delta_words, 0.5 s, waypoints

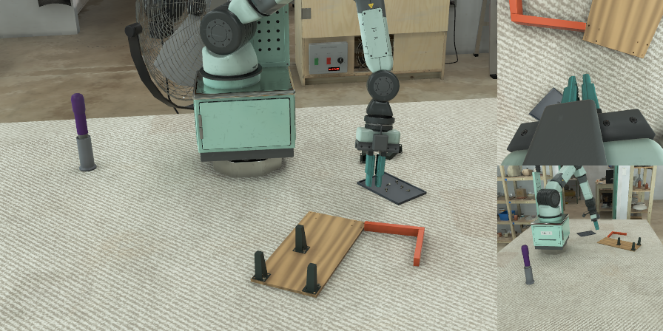R 258 764 1524, -11 96 -27, -99 -11 2, 11. Camera 840, -2 42 91, 100 4 0

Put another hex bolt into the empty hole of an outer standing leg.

R right 44 down 23 away 80 tipnear 6 ccw 1 tipright 6
